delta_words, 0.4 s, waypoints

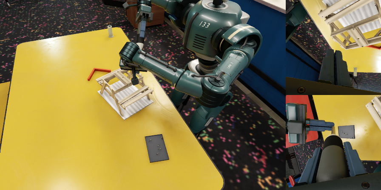R -9 428 820, -11 71 -70, -24 66 71, 36. L -28 536 699, 8 82 57, -99 0 15, 2. Base. Camera 885, 0 70 71, 100 0 0

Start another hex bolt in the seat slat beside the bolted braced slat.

R left 1 down 1 near 1 tipaway 0 close 36 L away 1 tipaway 0 open 15 B500500500
